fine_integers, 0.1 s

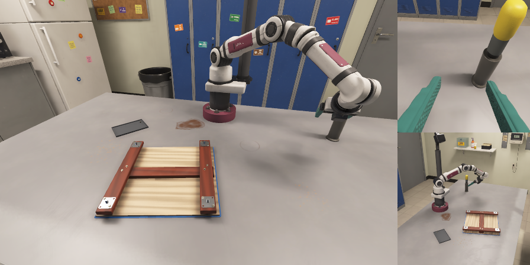R 175 429 134, -77 15 -62, 16 99 4, 66. Camera 867 158 434, -81 -26 -52, -29 96 -2
17456,42871,13413,-1525,-22331,-1298,6566

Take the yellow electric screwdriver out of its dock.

16235,46059,14086,-3088,-21187,-1911,6566
